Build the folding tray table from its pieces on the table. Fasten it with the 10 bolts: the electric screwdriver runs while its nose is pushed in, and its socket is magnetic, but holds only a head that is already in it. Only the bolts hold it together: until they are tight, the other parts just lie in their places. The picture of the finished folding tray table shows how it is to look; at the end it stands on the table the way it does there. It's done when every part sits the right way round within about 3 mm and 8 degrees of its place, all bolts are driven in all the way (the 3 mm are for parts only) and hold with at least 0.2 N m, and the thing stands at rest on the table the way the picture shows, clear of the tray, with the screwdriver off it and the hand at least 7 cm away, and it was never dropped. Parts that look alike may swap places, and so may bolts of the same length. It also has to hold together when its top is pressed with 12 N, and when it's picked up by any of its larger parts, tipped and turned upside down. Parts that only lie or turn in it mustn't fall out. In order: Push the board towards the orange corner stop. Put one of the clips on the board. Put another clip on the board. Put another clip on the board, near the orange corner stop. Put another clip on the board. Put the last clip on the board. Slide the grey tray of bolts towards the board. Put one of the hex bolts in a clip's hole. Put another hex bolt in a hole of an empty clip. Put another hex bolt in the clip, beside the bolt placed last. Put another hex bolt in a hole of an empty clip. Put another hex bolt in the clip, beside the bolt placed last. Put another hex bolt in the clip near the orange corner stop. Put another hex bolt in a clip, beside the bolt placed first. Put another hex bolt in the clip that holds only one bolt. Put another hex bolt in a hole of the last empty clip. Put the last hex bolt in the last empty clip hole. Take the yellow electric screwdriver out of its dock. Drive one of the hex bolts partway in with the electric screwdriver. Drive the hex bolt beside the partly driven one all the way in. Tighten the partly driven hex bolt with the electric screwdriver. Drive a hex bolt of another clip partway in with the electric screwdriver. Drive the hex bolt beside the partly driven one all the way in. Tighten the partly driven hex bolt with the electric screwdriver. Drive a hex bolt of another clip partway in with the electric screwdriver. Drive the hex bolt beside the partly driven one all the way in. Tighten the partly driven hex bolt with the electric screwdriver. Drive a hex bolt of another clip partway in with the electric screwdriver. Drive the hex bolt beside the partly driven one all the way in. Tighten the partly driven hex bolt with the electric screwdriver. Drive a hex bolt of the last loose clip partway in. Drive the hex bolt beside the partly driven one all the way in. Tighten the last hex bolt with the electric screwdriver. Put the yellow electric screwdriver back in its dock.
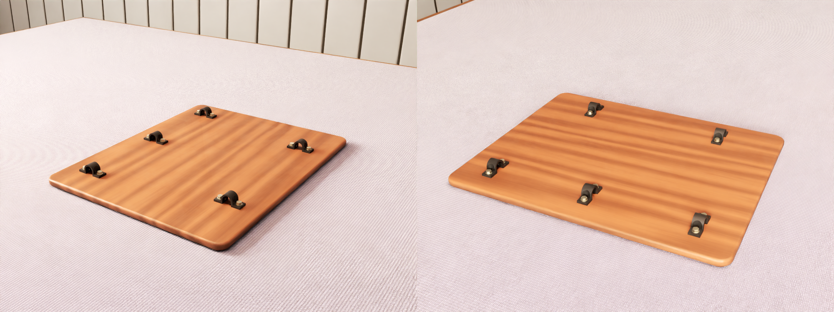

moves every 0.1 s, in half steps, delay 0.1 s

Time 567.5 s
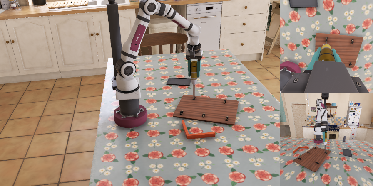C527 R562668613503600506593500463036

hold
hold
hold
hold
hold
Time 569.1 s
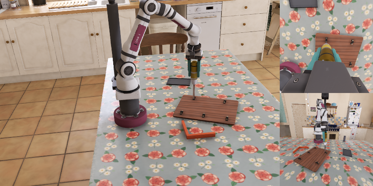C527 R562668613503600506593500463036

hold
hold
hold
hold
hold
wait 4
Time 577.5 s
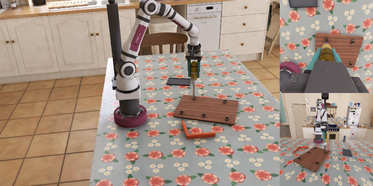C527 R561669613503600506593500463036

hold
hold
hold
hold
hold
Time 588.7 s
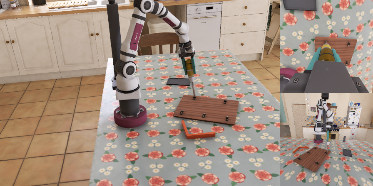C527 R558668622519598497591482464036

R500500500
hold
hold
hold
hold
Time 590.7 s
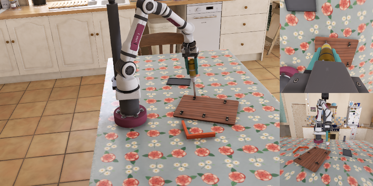C527 R562668620511599502592490463036

R509498494505500505500
R507500494505500505500
R507500494503500505500
R505498497503500505500
R504498497
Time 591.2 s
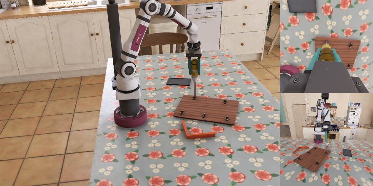C527 R564667619505600505593497463036

R502498498500500502500
R502500500
hold
hold
hold
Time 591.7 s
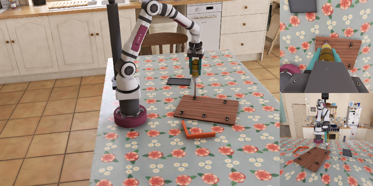C527 R564667618503600506593500463036

hold
hold
hold
hold
hold
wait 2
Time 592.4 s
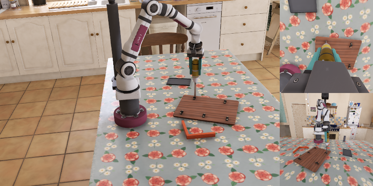C527 R564667618503600506593500463036

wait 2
R502498498502500500500
R503498495502500502500
R507498494503500504500
R509500492505500503500
R509500492507500505500
R509500492507500505500
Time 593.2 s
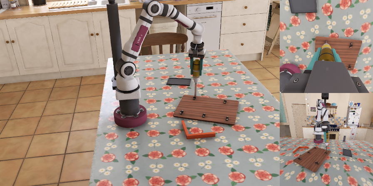C527 R565667617501600509593503463036

R510500490505500505500
R510498490505502505500
R510502490507500507500
R508500490507500507500
R507498493507500507500
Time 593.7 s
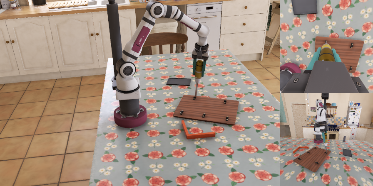C527 R568668615495599515592511463036

R507500493505500505500
R505500495505500505500
R503498495
R502498498502500502500
hold
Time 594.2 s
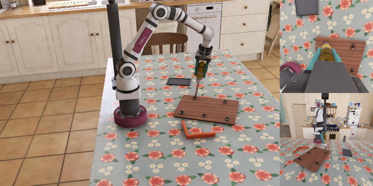C527 R569668613490597520592517464036

R500500500
hold
hold
hold
hold
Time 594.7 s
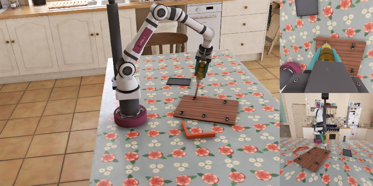C527 R569668613490597521592518464036

hold
hold
hold
hold
hold
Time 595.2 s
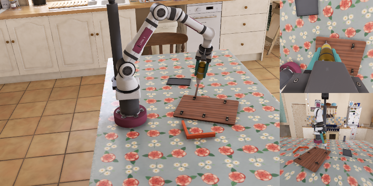C527 R569668613490597521592518464036

hold
R498498500
R496498503498500498500
R493498506
R491498508495498497500
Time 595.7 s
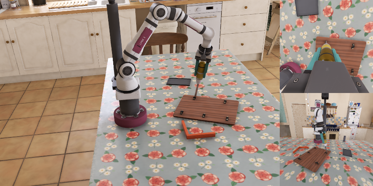C527 R569668613490597520592517464036

R491498508495498495500
R491500508493500495500
R490500510493500495500
R488498511491500494500
R488498511491500494500
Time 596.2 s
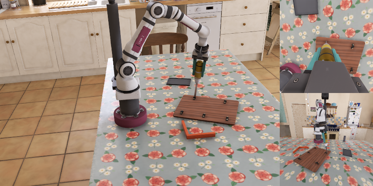C527 R567668616496599515593509464036

R489500508493500495500
R491498508493500495500
R491498508495500497500
R493498507495500497500
R495500505
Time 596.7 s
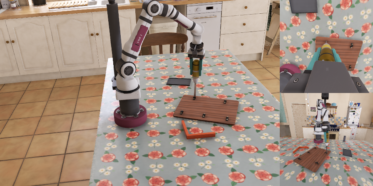C527 R564668618502600508593502463036

R496500503498500500500
hold
R498498500500500500500
hold
hold
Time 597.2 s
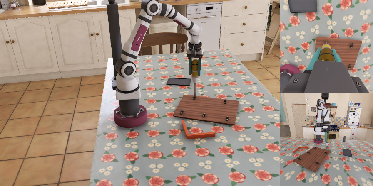C527 R564668618504600507593499463036

hold
hold
hold
hold
hold
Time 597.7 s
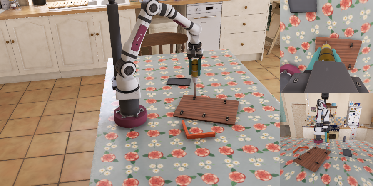C527 R564668618504600506593499463036

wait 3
R500502500
R500504500
R500506500
R500506500
R500506500
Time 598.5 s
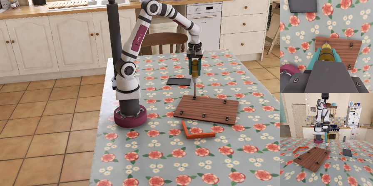C527 R564668618504600506593499463036

R500506500
hold
R500506500
hold
hold
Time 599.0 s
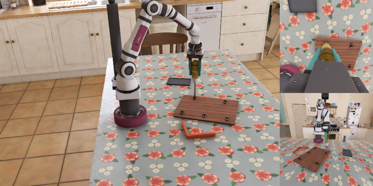C527 R564669618503600506593499463036

R500506500
hold
R500506500
R500506500
hold
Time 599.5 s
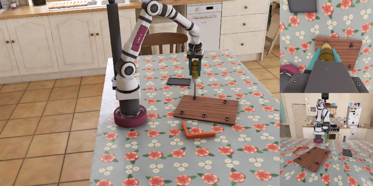C527 R564669618503600507593499463036

R500506500
R500508500
hold
hold
hold
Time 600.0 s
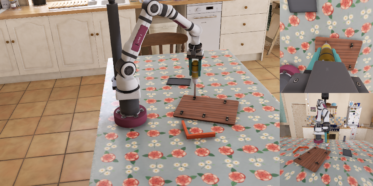C527 R564669618503600507593499463036

hold
hold
hold
hold
R500508500
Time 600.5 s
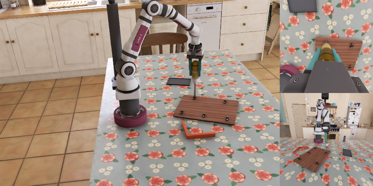C527 R564669618503600507593499463036

hold
hold
hold
hold
hold
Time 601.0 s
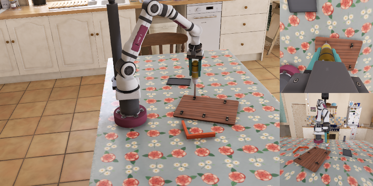C527 R564670618503600507593499463036

hold
hold
hold
R500508500
hold
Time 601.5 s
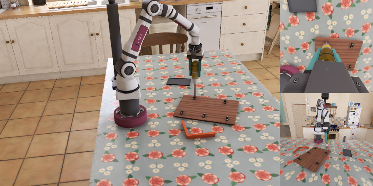C527 R564670618503600507593499463036

hold
hold
hold
hold
hold
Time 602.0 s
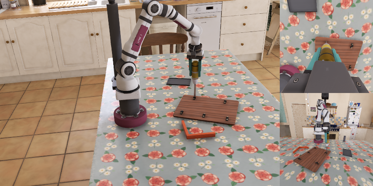C527 R564670618503600506593499464036

hold
hold
hold
hold
hold
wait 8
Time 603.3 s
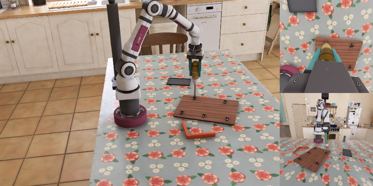C527 R564670618503600507593499463036

hold
hold
hold
hold
hold
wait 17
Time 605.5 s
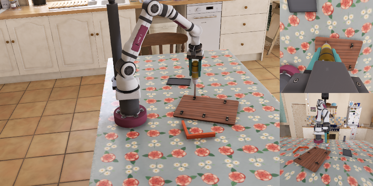C527 R564670618503600507593499463036

hold
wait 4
R498506500
R492500502500500498500
R482494504497498495500
R473498508494498489500
